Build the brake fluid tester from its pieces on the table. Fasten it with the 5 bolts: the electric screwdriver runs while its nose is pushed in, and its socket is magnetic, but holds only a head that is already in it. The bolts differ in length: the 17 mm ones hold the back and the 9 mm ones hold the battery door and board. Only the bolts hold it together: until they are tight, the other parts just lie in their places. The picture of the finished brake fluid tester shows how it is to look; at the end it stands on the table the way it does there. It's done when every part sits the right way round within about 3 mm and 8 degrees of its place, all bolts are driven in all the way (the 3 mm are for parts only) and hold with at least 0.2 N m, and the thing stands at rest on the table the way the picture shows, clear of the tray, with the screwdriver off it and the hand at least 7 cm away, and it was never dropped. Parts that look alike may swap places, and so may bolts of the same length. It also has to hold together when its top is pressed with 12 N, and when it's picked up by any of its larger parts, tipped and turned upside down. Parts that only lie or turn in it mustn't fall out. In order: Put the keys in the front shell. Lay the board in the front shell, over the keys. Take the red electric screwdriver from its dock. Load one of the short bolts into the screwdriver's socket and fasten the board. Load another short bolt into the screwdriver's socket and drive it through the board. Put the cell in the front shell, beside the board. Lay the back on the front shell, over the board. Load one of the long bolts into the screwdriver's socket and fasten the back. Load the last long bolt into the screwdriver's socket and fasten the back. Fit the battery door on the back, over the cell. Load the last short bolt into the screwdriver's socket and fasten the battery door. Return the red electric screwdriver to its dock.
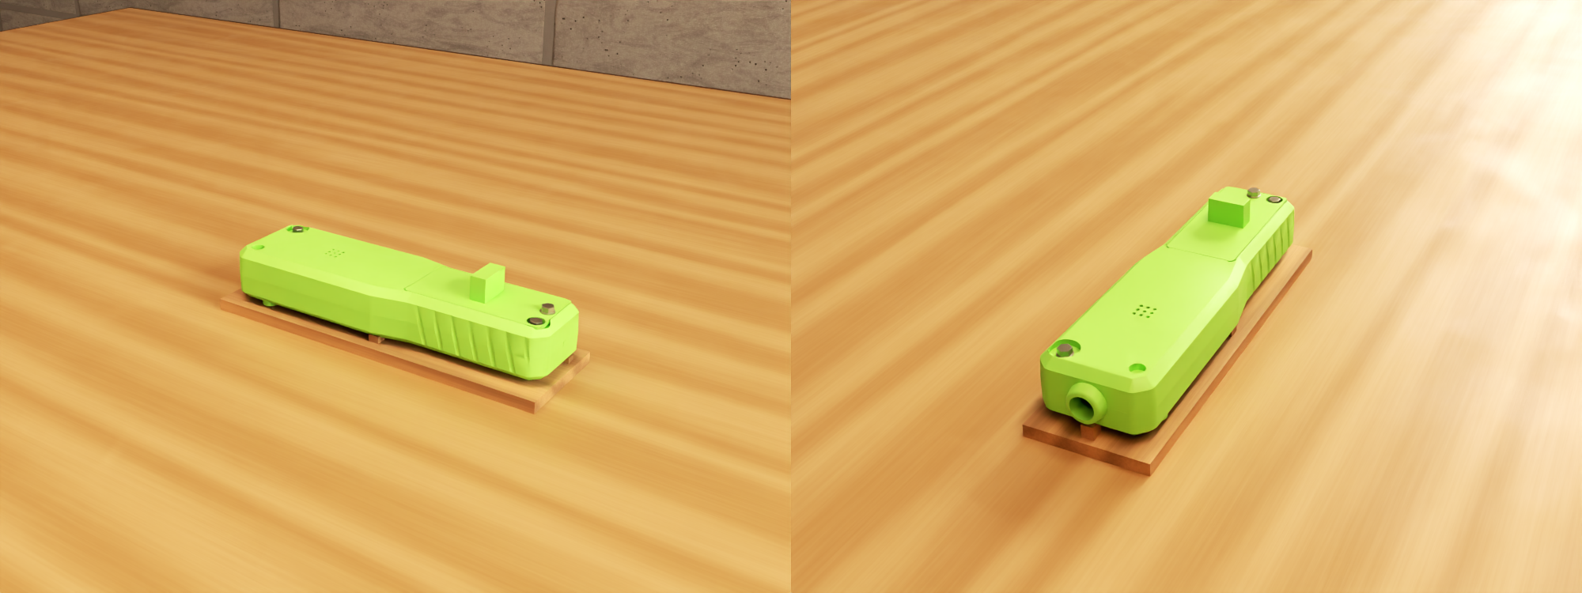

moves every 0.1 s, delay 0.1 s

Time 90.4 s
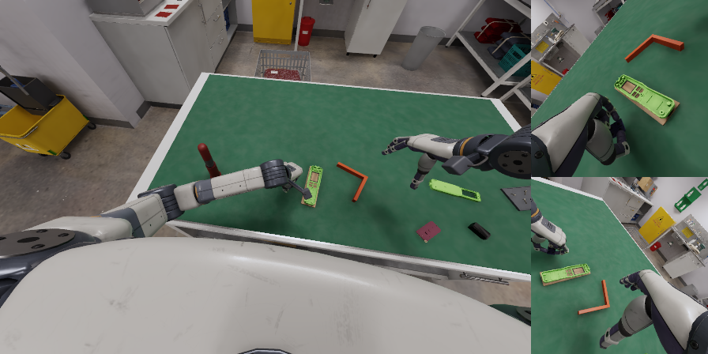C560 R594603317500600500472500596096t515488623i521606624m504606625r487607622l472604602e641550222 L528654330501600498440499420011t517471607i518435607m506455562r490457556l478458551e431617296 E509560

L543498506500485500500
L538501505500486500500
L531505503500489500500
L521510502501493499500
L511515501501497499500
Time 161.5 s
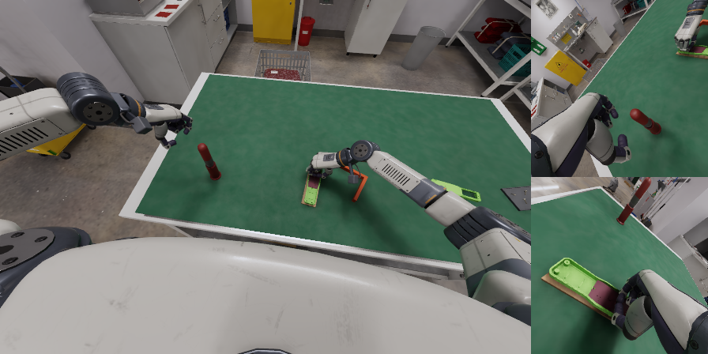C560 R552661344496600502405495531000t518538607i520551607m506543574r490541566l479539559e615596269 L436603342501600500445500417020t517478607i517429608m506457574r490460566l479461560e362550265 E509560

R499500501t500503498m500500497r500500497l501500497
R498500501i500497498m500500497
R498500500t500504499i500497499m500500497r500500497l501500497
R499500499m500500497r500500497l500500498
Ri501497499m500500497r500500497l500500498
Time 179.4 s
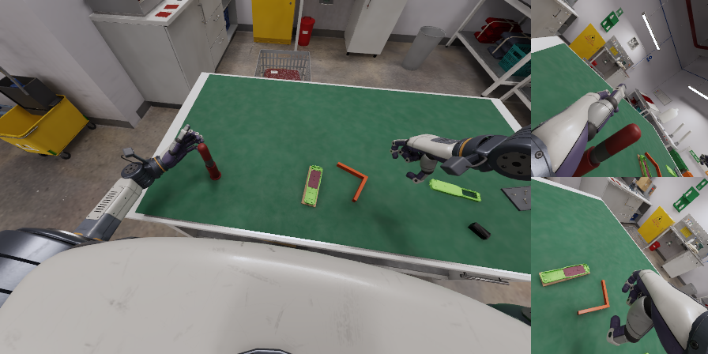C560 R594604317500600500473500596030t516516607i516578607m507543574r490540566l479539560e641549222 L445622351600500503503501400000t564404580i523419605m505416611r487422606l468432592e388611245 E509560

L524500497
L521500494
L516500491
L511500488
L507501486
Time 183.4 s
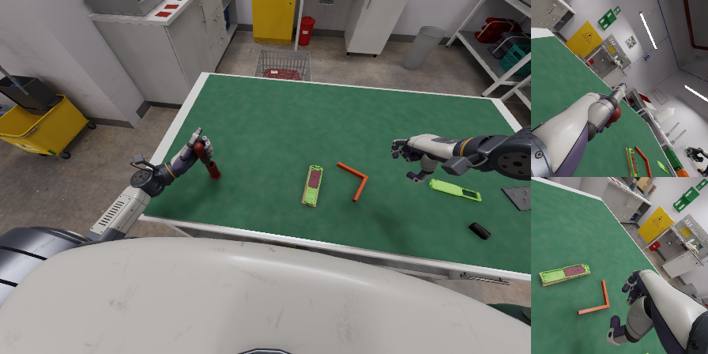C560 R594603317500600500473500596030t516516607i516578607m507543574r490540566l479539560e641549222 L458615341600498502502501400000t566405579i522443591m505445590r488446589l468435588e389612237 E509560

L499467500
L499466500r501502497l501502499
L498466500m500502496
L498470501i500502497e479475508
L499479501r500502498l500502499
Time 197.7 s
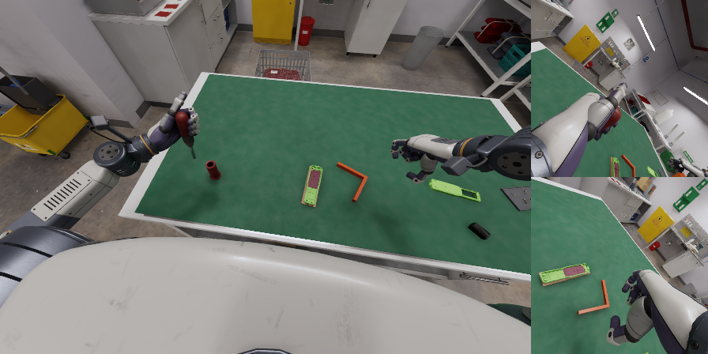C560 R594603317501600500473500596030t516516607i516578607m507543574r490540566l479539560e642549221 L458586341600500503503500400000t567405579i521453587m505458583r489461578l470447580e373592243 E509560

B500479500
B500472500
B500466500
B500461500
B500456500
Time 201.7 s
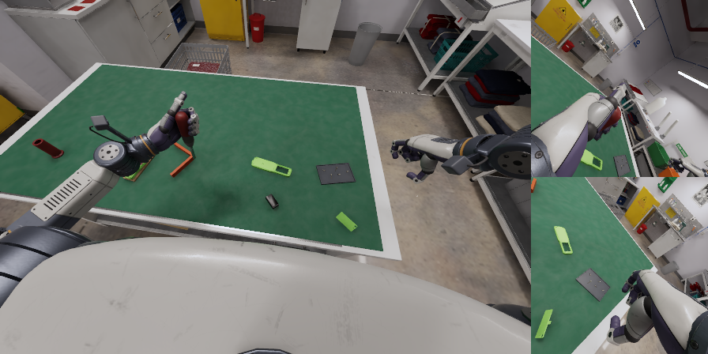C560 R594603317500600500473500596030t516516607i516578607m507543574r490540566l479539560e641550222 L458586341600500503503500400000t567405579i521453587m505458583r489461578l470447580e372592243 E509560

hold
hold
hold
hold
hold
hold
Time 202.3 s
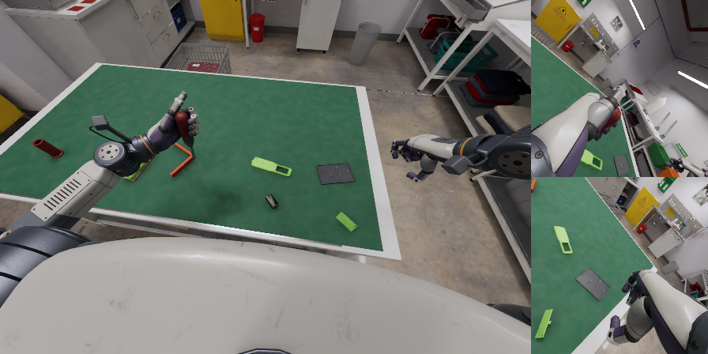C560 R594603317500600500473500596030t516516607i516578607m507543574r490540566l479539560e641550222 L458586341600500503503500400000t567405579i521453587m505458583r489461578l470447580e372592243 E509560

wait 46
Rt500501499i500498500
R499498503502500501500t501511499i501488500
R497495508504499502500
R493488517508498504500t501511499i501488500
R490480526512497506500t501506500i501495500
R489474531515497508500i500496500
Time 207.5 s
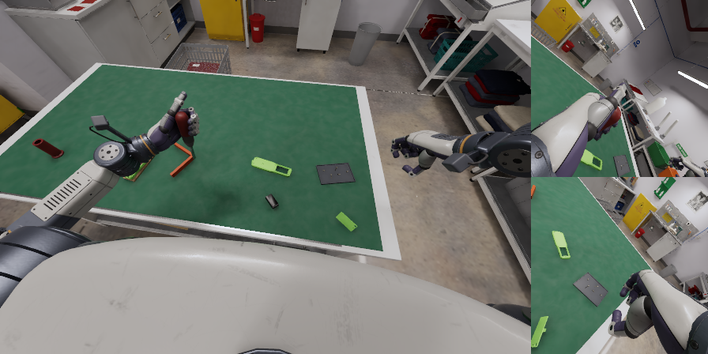C560 R592600323496600508471492595011t517528606i518564608m507543574r490540566l479539560e642552224 L458586341600500503503500400000t567405579i521453587m505458583r489461578l470447580e372592243 E509560

R489469533516497508500t500501500i500499500
R490467532517497508500t499496499i500496499m500500499r500500499l500500499
R492466532518497508500t500499498i501495498m500500497r500500497l501500497
R495467529518498508500t500501499m500500497
R497466527518498508500m500500497r500500497l501500497
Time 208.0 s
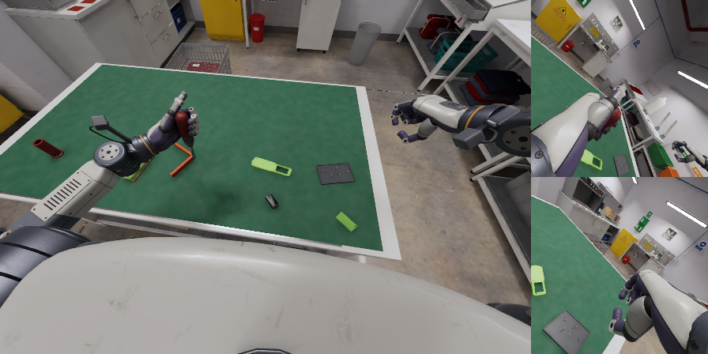C560 R586583340481592535469460587008t517528605i518559606m507543572r490540564l479539558e641560230 L458586341600500503503500400000t567405579i521453587m505458583r489461578l470447580e372592243 E509560

R498464525518499509500m500500497r500500497l500500498
R500463525518499509500t500502501i499504502m500500502r500500502l500500502
R501461523518500508500m499500505r500501503l500499503
R502460521518500508500
R504459518518501509500r500500502l500500502
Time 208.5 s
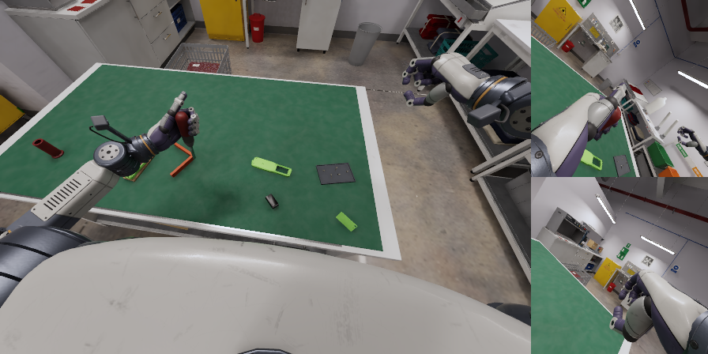C560 R585563354468572561476431569006t517532606i518562608m506543573r490541565l479539558e640567236 L458586341600500503503500400000t567405579i521453587m505458583r489461578l470447580e372592243 E509560

R507459516517502509500
R509459513517502509500
R510460511518503509500
R513462510517504508500
R515462509517504509500
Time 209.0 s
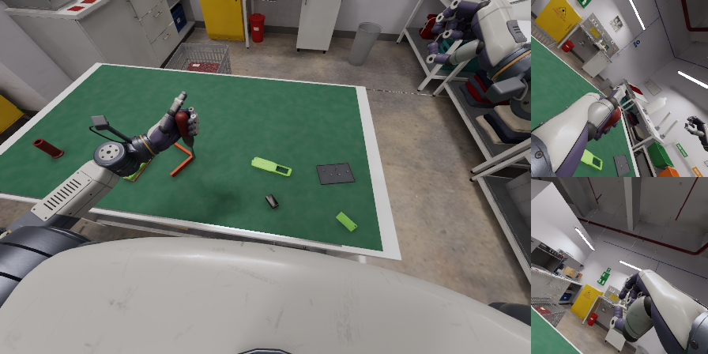C560 R589541362461545581490411544006t517532606i518562608m506543574r491540566l479539560e637573242 L458586341600500503503500400000t567405579i521453587m505458583r489461578l470447580e372592243 E509560

R519462508517504509500
R520466506516505509500
R523466504516506510500
R525470503516506511500
R527471502516507511500
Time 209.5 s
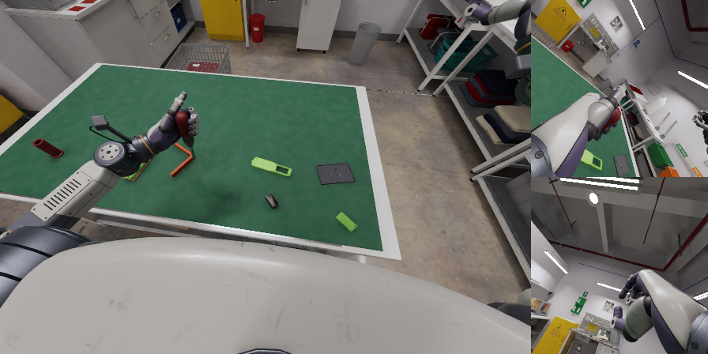C560 R599521366464513592509402517006t517532606i518562608m506543574r491540566l479539560e631584252 L458586341600500503503500400000t567405579i521453587m505458583r489461578l470447580e372592243 E509560

R529474500515507510500
R531477498514508511500
R533478495514508511500
R533482495513508512500
R535483495513509512500
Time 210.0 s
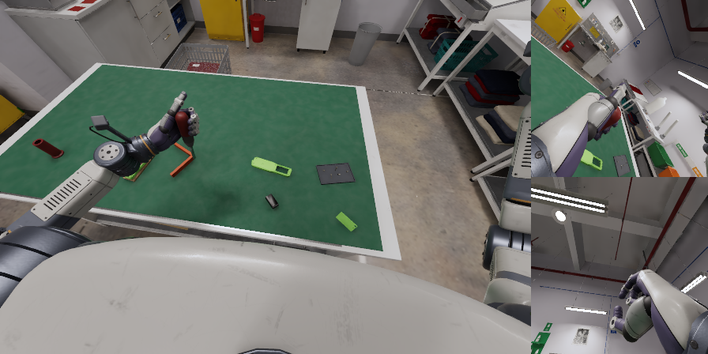C560 R615507365477483596528404490006t517532606i518562608m506543574r491540566l479539560e620595262 L458586341600500503503500400000t567405579i521453587m505458583r489461578l470447580e372592243 E509560

R535488495512510513500
R536491494511510513500
R535495493510510513500
R536499493510510513500
R535504494509511514500
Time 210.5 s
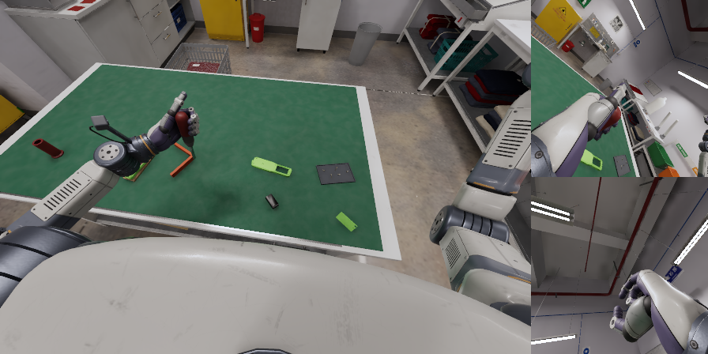C560 R635501362499461592544417465006t517532606i518562608m506543574r491540566l479539560e605601275 L458586341600500503503500400000t567405579i521453587m505458583r489461578l470447580e372592243 E509560

R534506494509511514500
R534510494508511515500
R536514492507511515500e476499519
R535518492506511515500
R534520493505511516500
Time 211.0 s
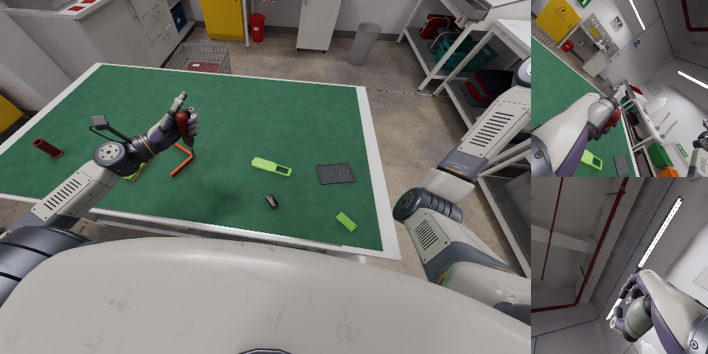C560 R654506358527452583554436445006t517532606i518562608m506543574r491540566l479539560e592602286 L458586341600500503503500400000t567405579i521453587m505458583r489461578l470447580e372592243 E509560

R531524495504510516500
R528528496504510516500
R526532496503511516500
R524533496502511516500
R516524497501507512500
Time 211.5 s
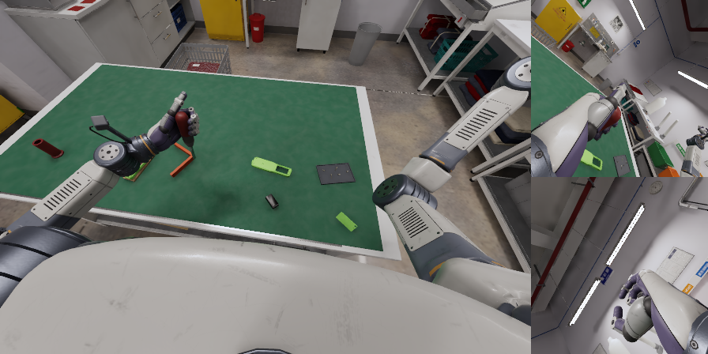C560 R670521355555459572558457431006t517532606i518562608m506543574r491540566l479539560e580599294 L458586341600500503503500400000t567405579i521453587m505458583r489461578l470447580e372592243 E509560

R507510499
R502502500500501502500
hold
hold
hold
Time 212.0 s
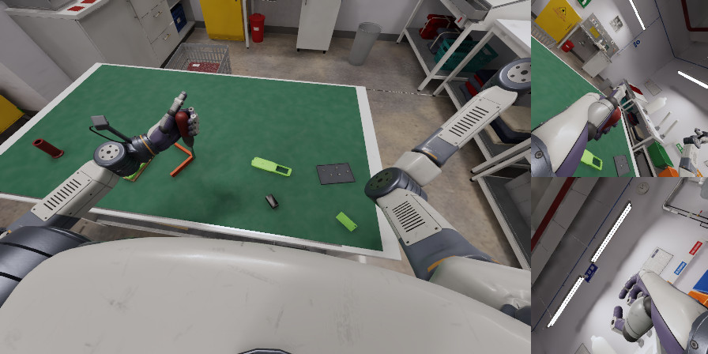C560 R674525355562463570558462428006t517532606i518562608m506543574r491540566l479539560e578598295 L458586341600500503503500400000t567405579i521453587m505458583r489461578l470447580e372592243 E509560

R502507499500502503500
R509523497500505509500
R513537497500508515500
R512543498500509517500
R508545500499508517500
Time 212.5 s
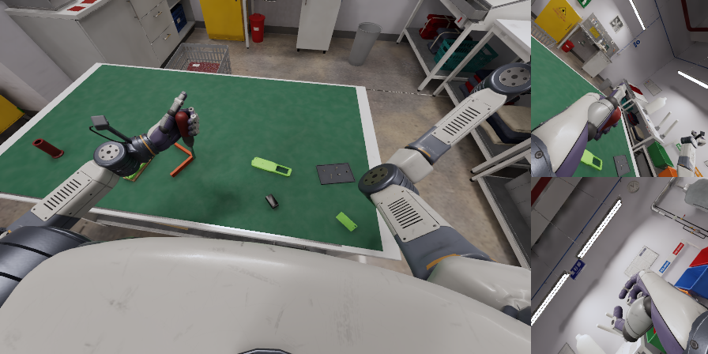C560 R678539353573475563557472423006t517532606i518562608m506543574r491540566l479539560e572597298 L458586341600500503503500400000t567405579i521453587m505458583r489461578l470447580e372592243 E509560

R506547500498508517500e488497504
R503547501497508518500e494500501
R500548501497508518500e498504498
R496547501496507517500e499507496
R493546501495506517500e500506496
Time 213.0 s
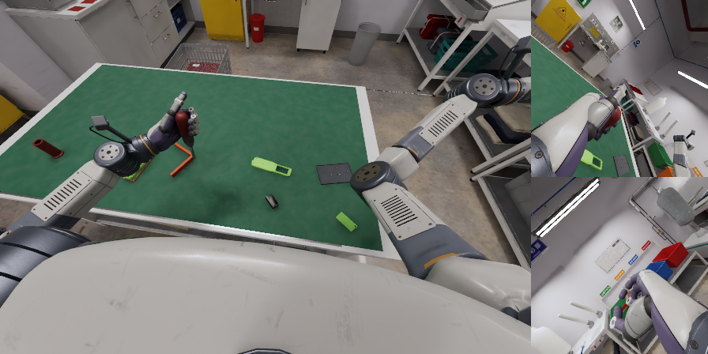C560 R679564353585502553552485416006t517532606i518562608m506543574r491540566l479539560e569598298 L458586341600500503503500400000t567405579i521453587m505458583r489461578l470447580e372592243 E509560

R490546502495506517500e498505497
R487547504495505517500e499504497
R484546504495505517500e499505496
R481544502495504516500e498505496
R479544501494504516500e498506496
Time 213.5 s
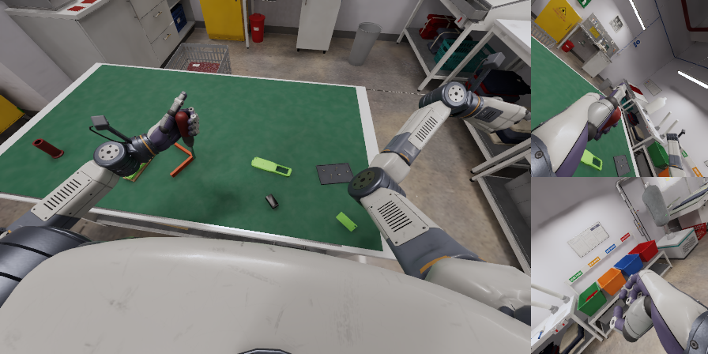C560 R672590354584531544548492413006t517532606i518562608m506543574r491540566l479539560e568601296 L458586341600500503503500400000t567405579i521453587m505458583r489461578l470447580e372592243 E509560

R478541502494503516500e499505497
R477539502493503516500e500504498
R476537501493503516500e500504497
R473536501493502516500e500504497
R471535501493502515500e498503497
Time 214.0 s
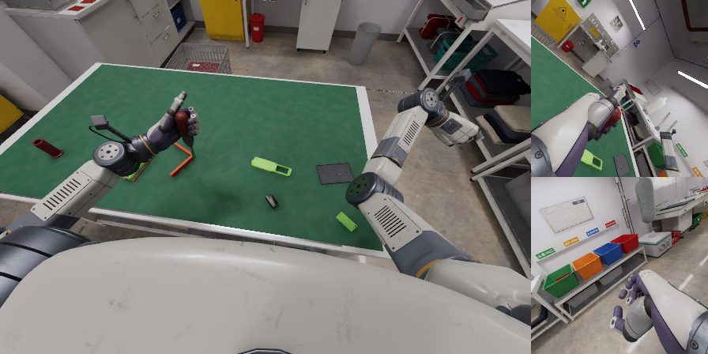C560 R659610355574558534545495411006t517532606i518562608m506543574r491540566l479539560e567603294 L458586341600500503503500400000t567405579i521453587m505458583r489461578l470447580e372592243 E509560

R468536502493501515500e496502498
R467533501493501515500e496502498
R465531500493501515500e498503497
R463529500492500515500e501503497
R462528499492500514500e499502498
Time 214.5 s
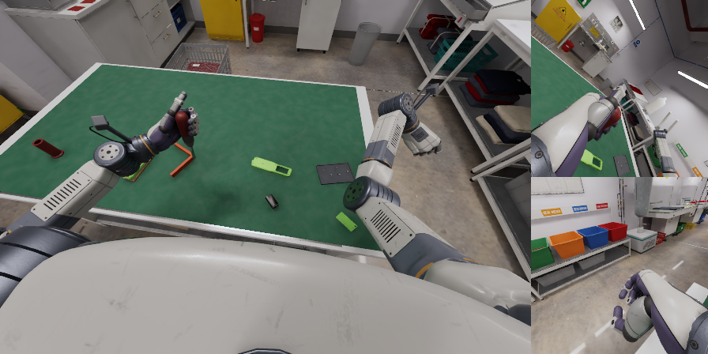C560 R640629355556579524545495411006t517532606i518562608m506543574r491540566l479539560e566605293 L458586341600500503503500400000t567405579i521453587m505458583r489461578l470447580e372592243 E509560

R461525499492500514500e497501499
R459524499492500515500e498501500
R459522499492499515500e499501500
R459521498492499514500e497500500
R457521496491498514500e494500500
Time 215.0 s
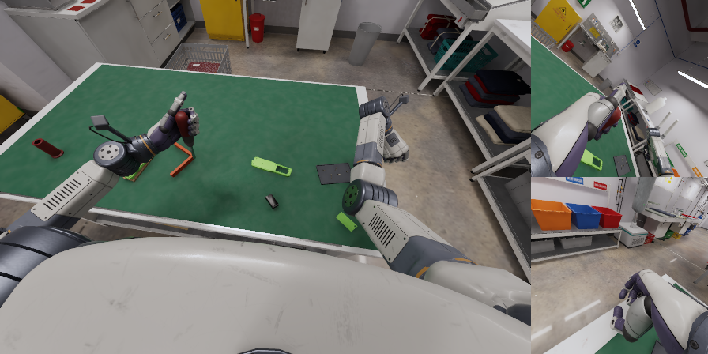C560 R619641353535593512547493412006t517532606i518562608m506543574r491540566l479539560e565606292 L458586341600500503503500400000t567405579i521453587m505458583r489461578l470447580e372592243 E509560

R455519495491498515500e483499503
R454517495491498514500e470496506
R454514496492498514500e464492508
R457511495492498513500e466489507
R464509494493498511500e472490506
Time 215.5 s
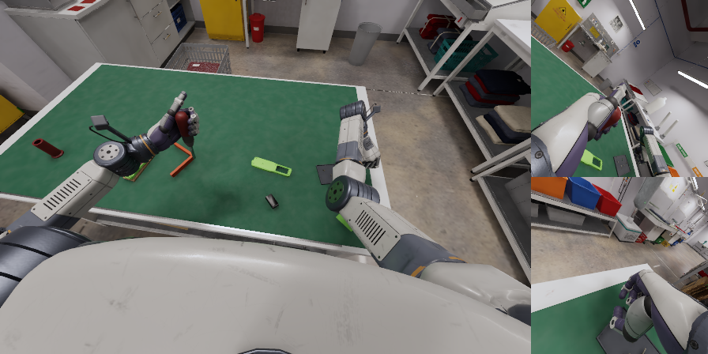C560 R595650350511599498552492415006t517532606i518562608m506543574r491540566l479539560e551603295 L458586341600500503503500400000t567405579i521453587m505458583r489461578l470447580e372592243 E509560

R474507495494499508500
R485506496496499504500
R494506499
R498509500
R501512500e506502499
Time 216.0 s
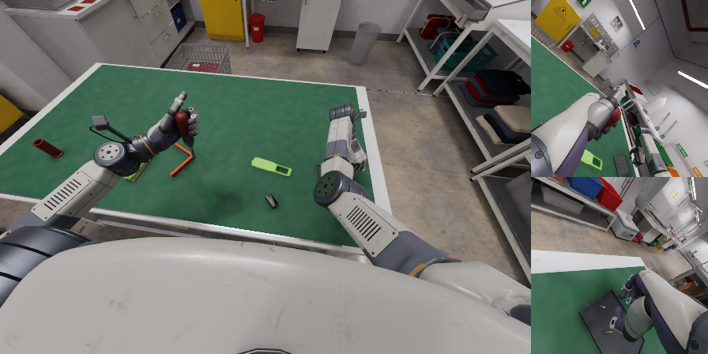C560 R586654349504600492554491416006t517532606i518562608m506543574r491540566l479539560e546601296 L458586341600500503503500400000t567405579i521453587m505458583r489461578l470447580e372592243 E509560

R501513499
R501511499e508503498
R500507500
hold
hold
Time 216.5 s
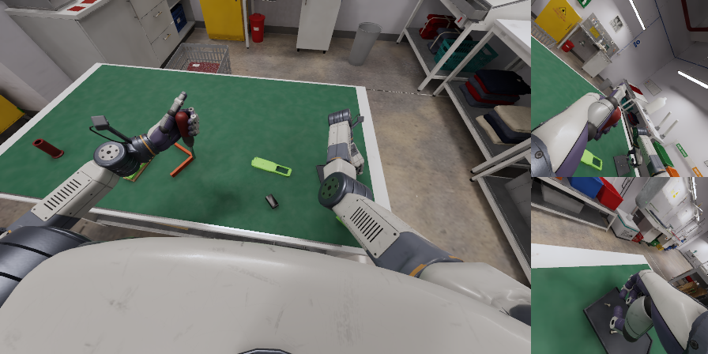C560 R586659349504600492554491416006t517532606i518562608m506543574r491540566l479539560e549602295 L458586341600500503503500400000t567405579i521453587m505458583r489461578l470447580e372592243 E509560

hold
hold
hold
hold
R500500500
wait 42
R501501500
R502503501500499501500
R504506503500497501500e508502500
R505510504500496500500
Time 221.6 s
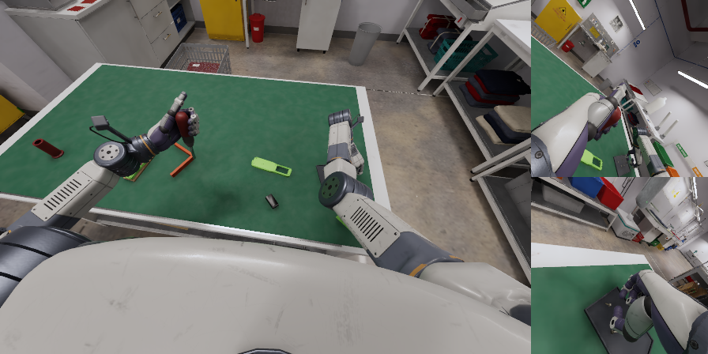C560 R587660349503600492555492417006t517532606i518562608m506543574r491540566l479539560e551602296 L458586341600500503503500400000t567405579i521453587m505458583r489461578l470447580e372592243 E509560

R505512503500496500500
R503511502501497500500e508500499
R502509501
R501507500
R500506501
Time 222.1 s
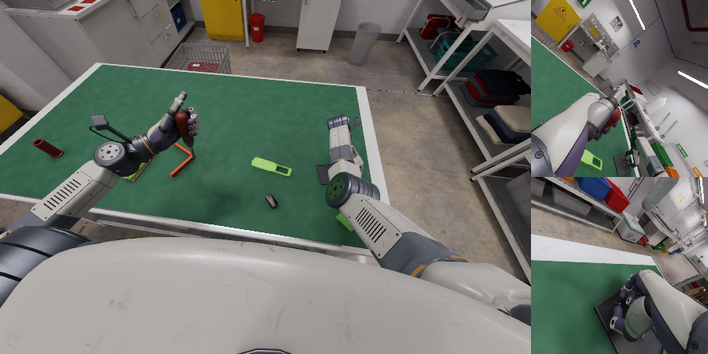C560 R589665350504600492559492420006t517532606i518562608m506543574r491540566l479539560e555602296 L458586341600500503503500400000t567405579i521453587m505458583r489461578l470447580e372592243 E509560

R500504500e506501500
R500504499
hold
Rt501498502
hold
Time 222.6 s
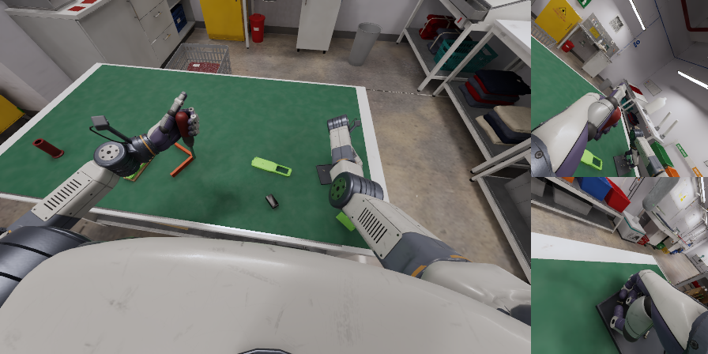C560 R589666351504600493559492420005t517533605i518562608m506543574r491540566l479539560e556602296 L458586341600500503503500400000t567405579i521453587m505458583r489461578l470447580e372592243 E509560

hold
Rt501497503
hold
Rt500500501i500498499
Rt501504499i501495498m500500498r500500498l500500498
Rt501507498i501493497m500500497r500500497
Ri501494497m500500497l501500497
R501500499i501496499m500500497r500500497
R501502499t500502500m500500497r500500497l501501497
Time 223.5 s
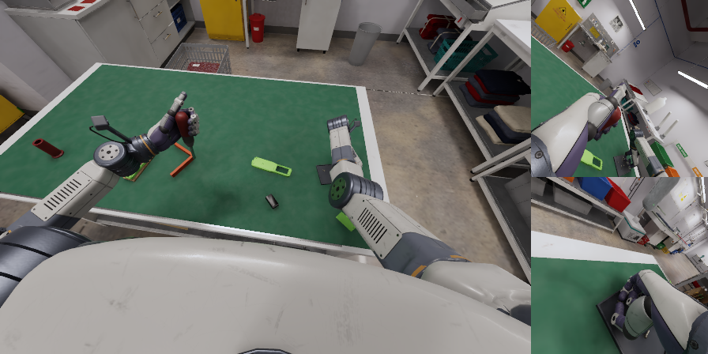C560 R589666351504600493559492420000t518539603i519555605m506543571r491540563l479539557e556602296 L458586341600500503503500400000t567405579i521453587m505458583r489461578l470447580e372592243 E509560

Rt500503500i500497500m500500497
Rt500501501i500499501m500500497r499500497l500500498
Rt500498502i500501502m500500497l500500498
Rm500501498r500501498
Rm500501500l500501500
